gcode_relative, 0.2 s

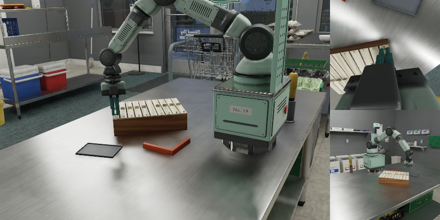R 508 167 100, -8 9 -99, 75 66 0, 6. Camera -332 1118 513, 51 -80 -31, -85 -53 -3

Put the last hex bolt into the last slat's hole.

G91 G1 X0.1 Y-0.1 Z-1.6 A0.0 B0.0 C0.0 S0.2
